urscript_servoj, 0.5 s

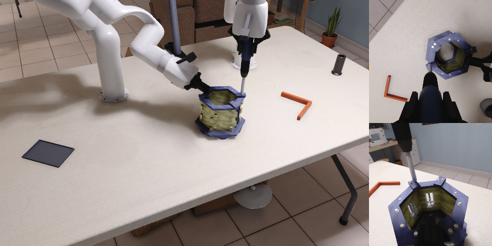R joints 93 -33 -64 166 -171 40 151, 378 -67 916, 73 58 -35, 59 -80 -11, 0. L joints 20 4 16 95 -1 81 -7, 467 42 1089, -1 1 -100, -68 -73 0, 34. Camera 1307 -566 1572, -72 33 -62, 42 91 0
servoj([1.6147, -0.5791, -1.1090, 2.9029, -2.9889, 0.6932, 2.6308]) # right
rq_move(255) # right
servoj([0.3573, 0.0743, 0.2722, 1.6648, -0.0215, 1.4086, -0.1185]) # left
rq_move(158) # left

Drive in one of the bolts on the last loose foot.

servoj([1.6252, -0.5661, -1.1230, 2.9046, -2.9874, 0.6852, 2.6391]) # right
rq_move(254) # right
servoj([0.3564, 0.0713, 0.2718, 1.6840, -0.0198, 1.3902, -0.1200]) # left
rq_move(254) # left
